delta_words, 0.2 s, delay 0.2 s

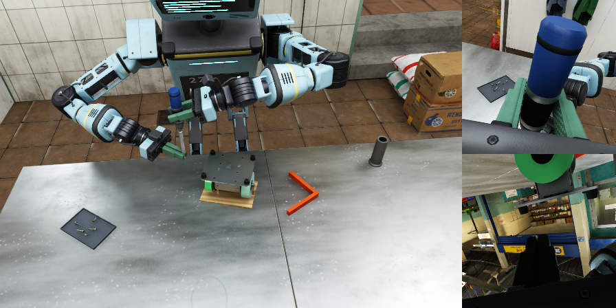R -178 789 865, 89 14 -44, 44 -2 90, 3. L -184 627 860, -96 25 -10, -10 0 99, 31. Base. Camera 948, -2 67 74, 100 3 0

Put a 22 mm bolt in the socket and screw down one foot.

R right 0 tipaway 0 close 2 L down 8 close 31
